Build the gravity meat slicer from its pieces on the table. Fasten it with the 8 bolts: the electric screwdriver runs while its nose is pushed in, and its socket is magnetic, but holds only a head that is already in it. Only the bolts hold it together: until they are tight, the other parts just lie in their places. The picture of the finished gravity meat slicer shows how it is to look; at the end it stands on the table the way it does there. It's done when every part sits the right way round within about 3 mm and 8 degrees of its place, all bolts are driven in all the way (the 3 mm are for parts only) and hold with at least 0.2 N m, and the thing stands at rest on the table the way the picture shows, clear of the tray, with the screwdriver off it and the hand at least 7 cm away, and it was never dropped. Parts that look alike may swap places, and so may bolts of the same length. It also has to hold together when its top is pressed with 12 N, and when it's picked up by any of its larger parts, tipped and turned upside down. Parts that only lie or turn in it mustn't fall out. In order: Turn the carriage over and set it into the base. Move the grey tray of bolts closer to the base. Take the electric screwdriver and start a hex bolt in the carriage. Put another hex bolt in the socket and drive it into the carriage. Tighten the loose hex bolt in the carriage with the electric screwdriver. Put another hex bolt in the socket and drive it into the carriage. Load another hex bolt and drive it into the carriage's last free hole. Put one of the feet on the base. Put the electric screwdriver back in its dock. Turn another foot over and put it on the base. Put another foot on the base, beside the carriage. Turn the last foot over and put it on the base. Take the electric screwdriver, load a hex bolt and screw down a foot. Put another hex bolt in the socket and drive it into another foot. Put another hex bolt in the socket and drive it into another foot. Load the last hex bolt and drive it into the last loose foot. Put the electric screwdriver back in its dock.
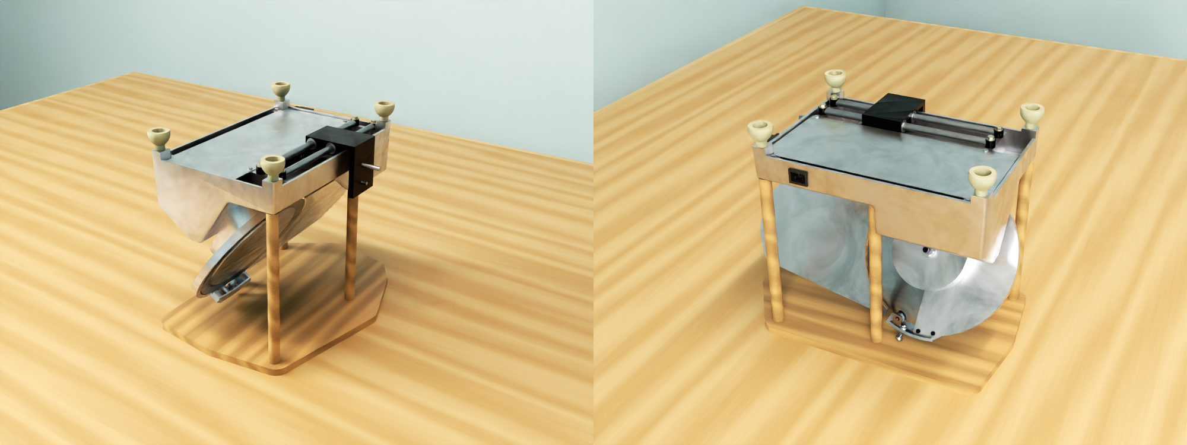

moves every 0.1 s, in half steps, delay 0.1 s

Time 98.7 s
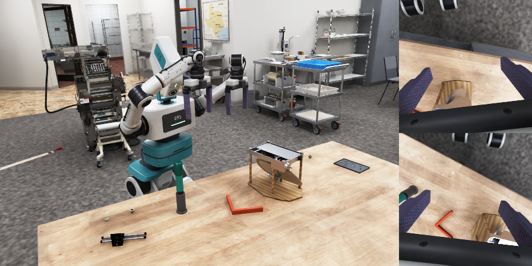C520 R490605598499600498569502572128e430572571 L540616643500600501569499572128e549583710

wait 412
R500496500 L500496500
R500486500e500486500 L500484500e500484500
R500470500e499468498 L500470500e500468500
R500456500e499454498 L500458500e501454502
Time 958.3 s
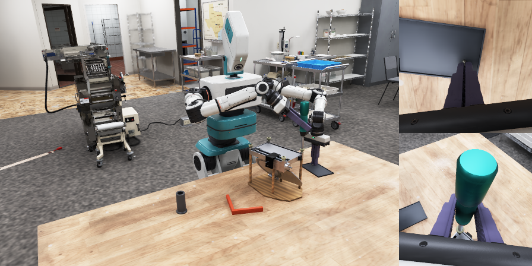C520 R611615569574563478471500404031e489596580 L643691631499600500442499581001e665615702

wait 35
R501512497 L502504499
R501510497 L502500499
R501506497 L502490499
R501500497 L500476500
R501490497 L496460498498500504500
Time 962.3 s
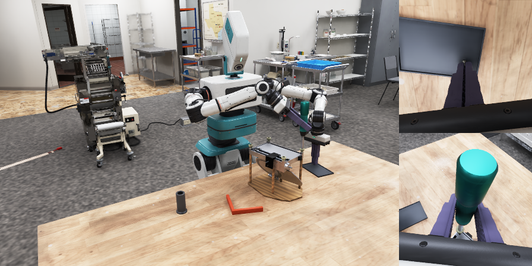C520 R611615568574564478471500404031e489596580 L643690631500600501442499581001e665615702

R501480497 L489446490493500511500
R500468500 L479438480487500522500
R500452507 L462434469479502534500e506480529
R504454521 L450434460470502546500
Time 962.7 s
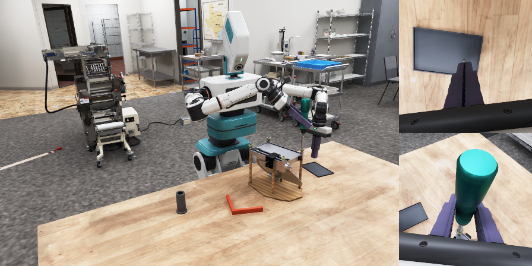C520 R611612568573564479471501404031e490594580 L641679629491599495442499581001e666612705

R509460539 L445434452463502555500
R512466558 L441432449460502562500
R516472577 L440428448457502564500
R518478587 L442426446457502564500
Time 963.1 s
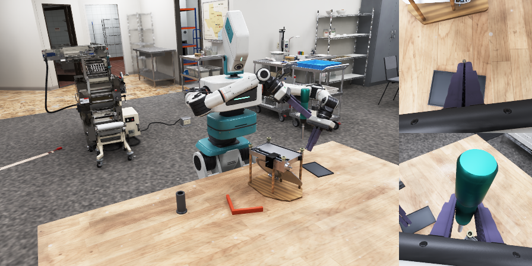C520 R613603576574564478471500404031e493588581 L629665619454584472444497583001e667611713

R518482592 L444424447457502564500
R518484583 L448428452459500560500
R514490569 L457436460464500552500
R510498548 L468450470471500541500
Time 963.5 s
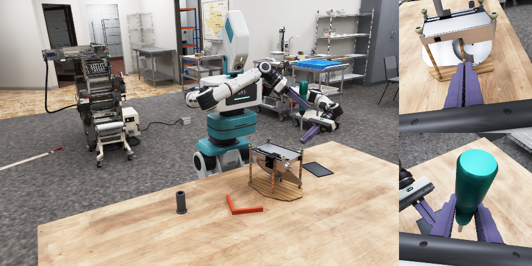C520 R617599597574564478471500404031e501583584 L615647607421537451446499584001e665619716

R506504525 L479466480482500528500
R503504512 L487480489489500516500
R500504504
hold
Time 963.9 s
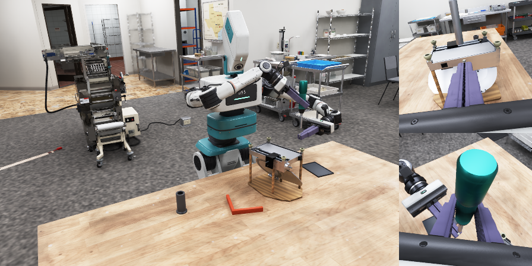C520 R618600602574564478471500404031e505582585 L611640603416515447447500585001e663626714

hold
hold
L500500500
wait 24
R498502501
R497510502
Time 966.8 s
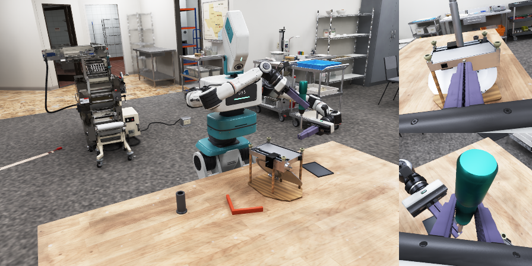C520 R618600602574564478471500404031e505582585 L611640603416516447447500585001e663627714

R497516502
R497520499
R497520499
R499516498
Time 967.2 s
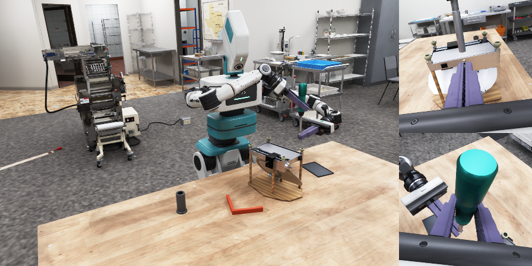C520 R618604603574564478471500404031e504584584 L611640603416516447447500585001e663627714

R499512498
R498512501
R498512501
R500512500
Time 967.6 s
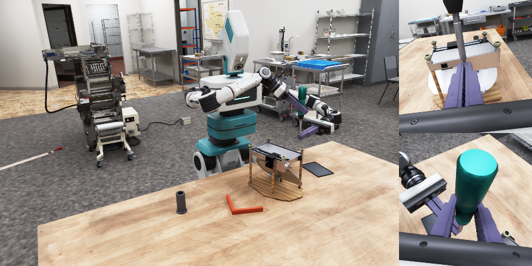C520 R618607602574564478471500404031e503586584 L611640603416516447447500585001e663627714

R500512500 L498496501
R500512500
R500510500
hold
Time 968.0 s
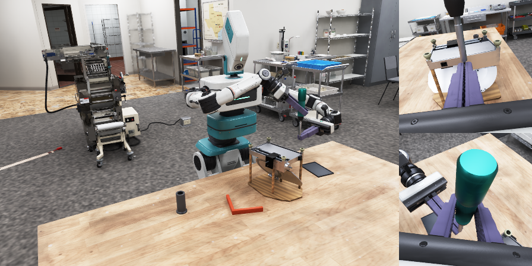C520 R618609602574564478471500404031e503587583 L611641603417517447446500584001e663626714

hold
hold
hold
R499502498
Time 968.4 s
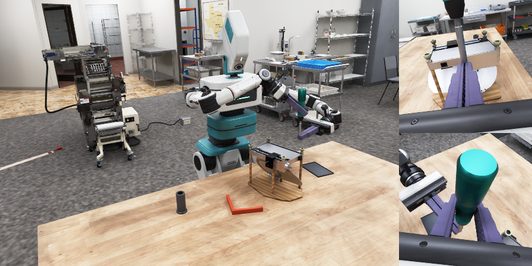C520 R618609602574564478471500404031e503587583 L611640603417516447447500585001e663626714

R499500498
R500498500
R500498500 L500498500
hold
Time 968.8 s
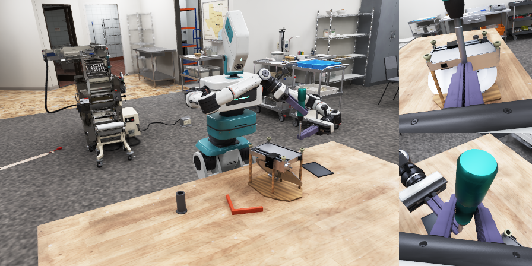C520 R618608602574564478471501404031e503587583 L611640603416516447447500585001e663626714

R500500500
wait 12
L500500500500500500515
L500500500500500500507
hold
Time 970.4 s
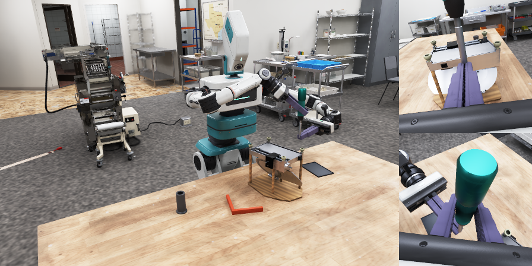C520 R618608602574564478471500404031e503587583 L611640603416516447447500585001e663627714

R500498500
R500490500
R500478500
R500468500
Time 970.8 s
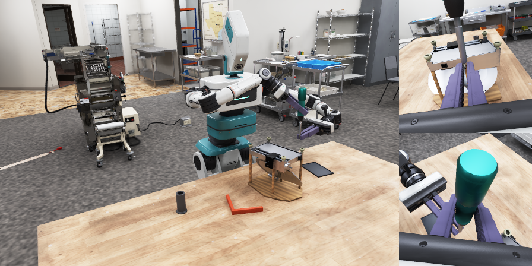C520 R618608602574564478471500404031e503586583 L611640603416516447447500585007e663627714

R501466502
R500474500
R500486500
hold
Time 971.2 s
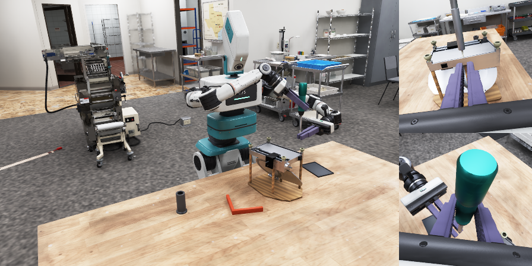C520 R618602602574564478471500404031e504583584 L611640603416516447447500585007e663627714

hold
hold
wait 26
R494498494 L505498504
R488500484e481498495 L512498509
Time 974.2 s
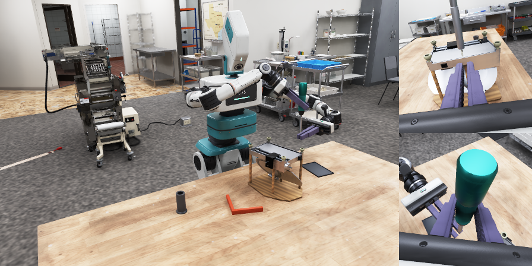C520 R618602602574564478471500404031e504583584 L611640603416516447447500585007e663627714

R478500467 L519496512
R467500450 L523496514
R457502433 L520496514
R452500421 L515498510
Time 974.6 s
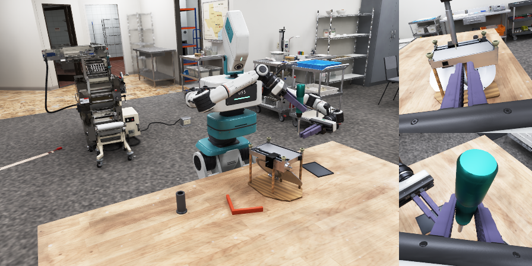C520 R612602593574564478471500404031e498584582 L616639606417516447447500585007e663625716

R449502416 L510498505
R449502416
R450502414
R449500412
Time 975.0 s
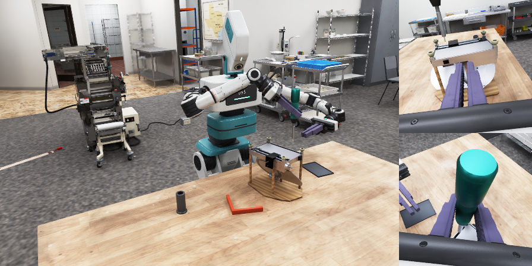C520 R601603575574564478471500404031e484589580 L618639607417516447447500585007e663625717

R450500414
R449498416
R455502427
R465506442
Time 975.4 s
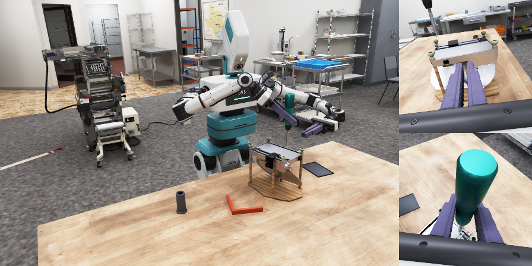C520 R590604556574564478471500404031e474593581 L617639607416516447447500585007e663625717

R476508461
R486510478
R495508491
R499504498
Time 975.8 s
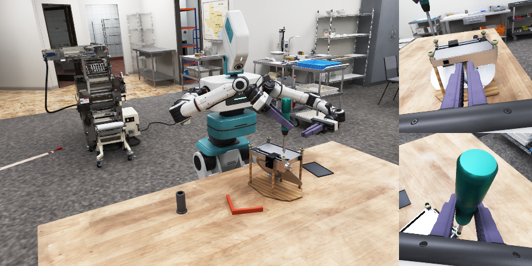C520 R586606548574564478471500404031e471595581 L617639607416516447447500585007e663625717

R498502501
hold
hold
R501498502
hold
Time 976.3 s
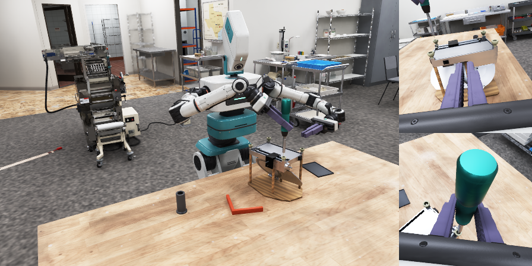C520 R585607548574564478471500404031e470596581 L617639607416516447447500585007e663625717

hold
hold
hold
hold
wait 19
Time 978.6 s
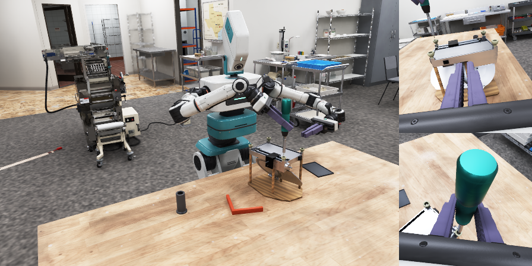C520 R586607548573564478471500404031e470596581 L617639607416516447447500585007e663625717

hold
hold
hold
hold
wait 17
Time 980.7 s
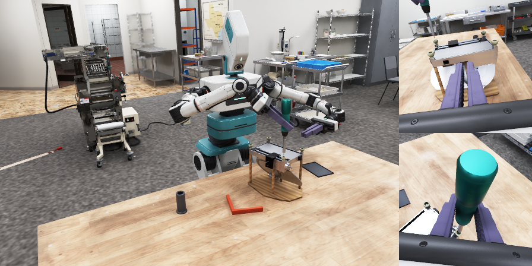C520 R586607548573564478471500404031e470596581 L617639607416516447447500585007e663625717

hold
hold
hold
hold
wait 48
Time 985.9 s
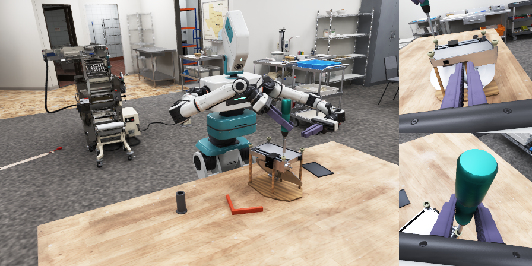C520 R586607548573564478471500404031e470596581 L617639607416516447447500585007e663625717

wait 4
R500500500
R501504502
R503508501
R501508502
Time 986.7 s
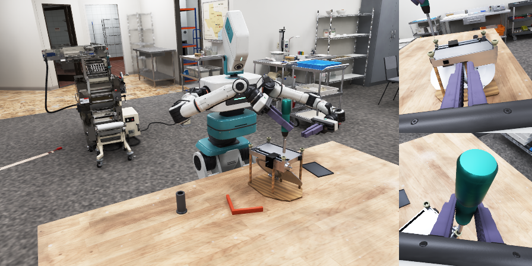C520 R586607548574564478471500404031e470596581 L617639607416516447447500585007e663625717

R501508502
R498508501
R498508501
R498506501e494498501
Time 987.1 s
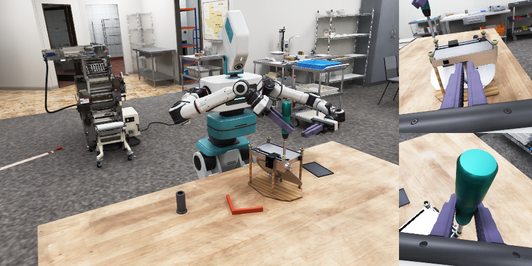C520 R586610548573564478471500404031e470597581 L617639607416516447447500585007e663625717

R500506500
R500504500
R499504503
R499506503
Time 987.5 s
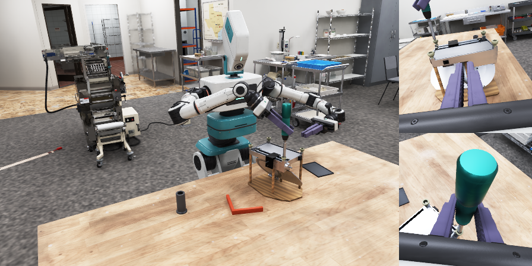C520 R586611548574564478471500404031e469597581 L617639607416516447447500585007e663625717

R501508502
R500498500
hold
hold
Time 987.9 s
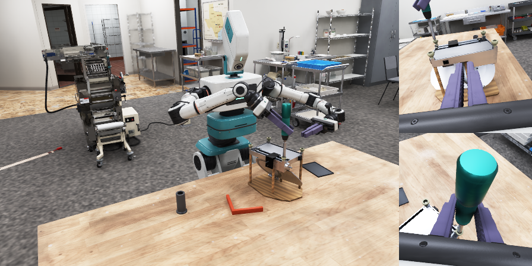C520 R586611548574564477471499404031e469597581 L617639607416516447447500585007e663625717

hold
hold
hold
hold
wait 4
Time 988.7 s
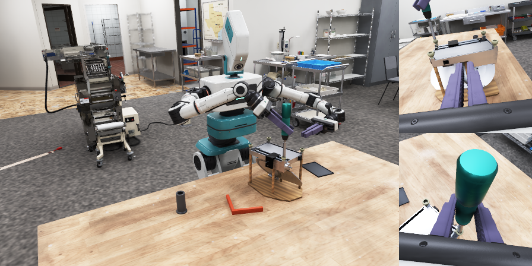C520 R586611548573564478471500404031e469597581 L617639607416516447447500585007e663625717

hold
hold
hold
hold
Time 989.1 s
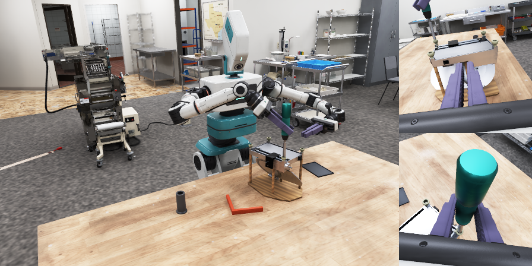C520 R586611548573564478471500404031e469597581 L617639607416516447447500585007e663625717

hold
hold
hold
hold
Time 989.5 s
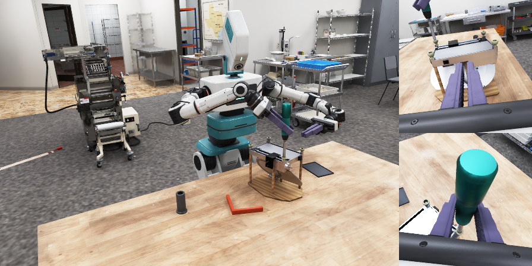C520 R586611548573564478471500404031e469597581 L617639607416516447447500585007e663625717

hold
hold
hold
hold
hold
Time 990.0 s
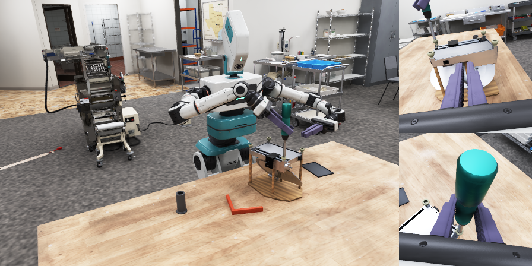C520 R586611548573564478471500404031e469597581 L617639607416516447447500585007e663625717

hold
hold
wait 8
R497498499
hold
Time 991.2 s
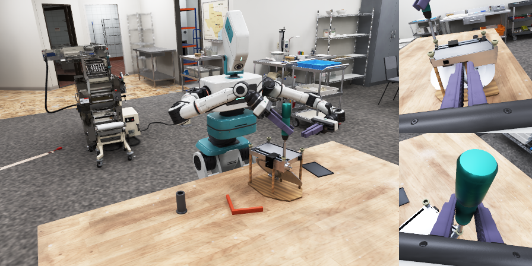C520 R586611548573564478471500404031e469597581 L617639607416516447447500585007e663625717

hold
hold
R500496500
R499498498
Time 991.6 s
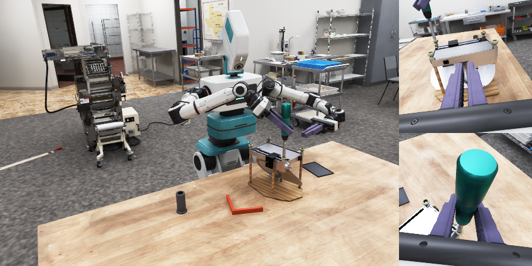C520 R586611548574564478471500404031e469597581 L617639607416516447447500585007e663625717

R500500500
R500502500
R499504503
R501506502
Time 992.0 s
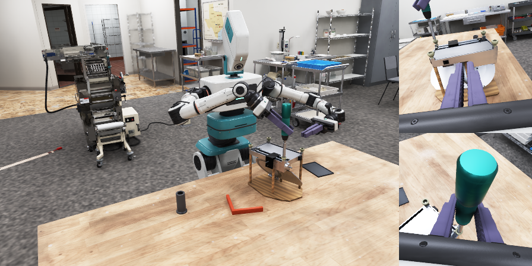C520 R586611548574564478471500404031e469597581 L617639607416516447447500585007e663625717

R501510502
R500498500500500500500
hold
hold
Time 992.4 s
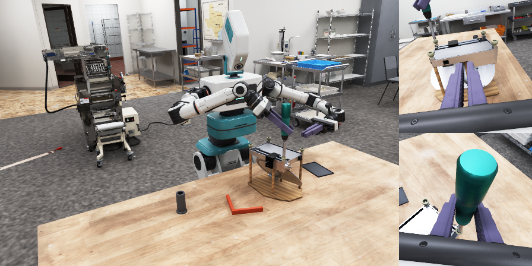C520 R586611548573564477471499404031e469597581 L617639607416516447447500585007e663625717

hold
hold
hold
hold
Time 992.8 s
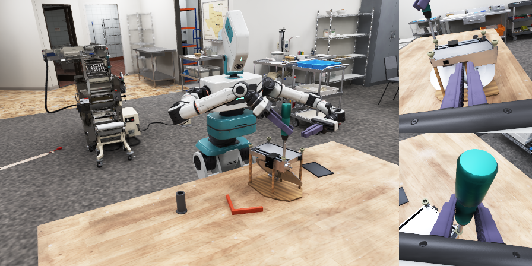C520 R586611548573564478471500404031e469597581 L617639607416516447447500585007e663625717

hold
hold
hold
hold
hold
